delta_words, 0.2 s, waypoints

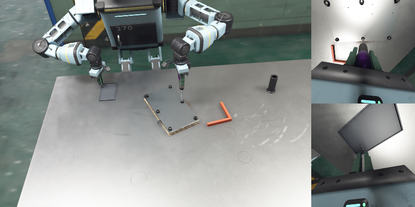R -422 1251 1445, 0 100 0, -35 0 -94, 9. L 49 1097 1246, 0 100 0, -19 0 98, 34. Base. Camera 1287, -5 71 70, 100 8 0

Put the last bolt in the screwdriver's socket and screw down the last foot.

R right 0 open 1 L right 1 down 4 tipaway 0 close 34
